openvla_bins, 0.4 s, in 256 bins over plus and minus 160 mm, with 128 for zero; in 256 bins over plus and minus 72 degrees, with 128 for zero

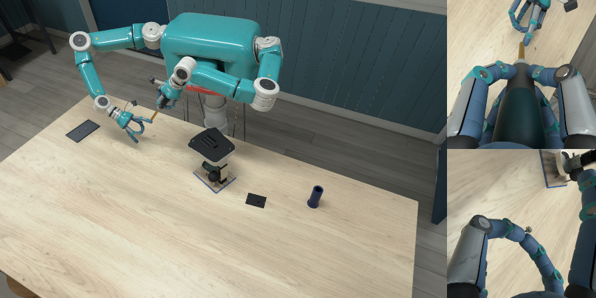R -374 -80 1377, 79 55 25, -17 61 -78, 0, tips 0 -5 111, 75 0 122, 0 6 111, -76 0 121. L -246 -189 1204, -53 44 72, -65 -76 -1, 22, tips 0 17 123, 16 0 123, 0 -19 122, -18 0 122. Base. Camera 1079, -1 -67 -74

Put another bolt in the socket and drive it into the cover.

128 128 128 128 128 128 1 128 132 124 128 128 128 128 124 121 128 128 128 123 132 134 128 128 128 15 128 128 128 128 128 128 128 128 128 128 128 128 128 128 128
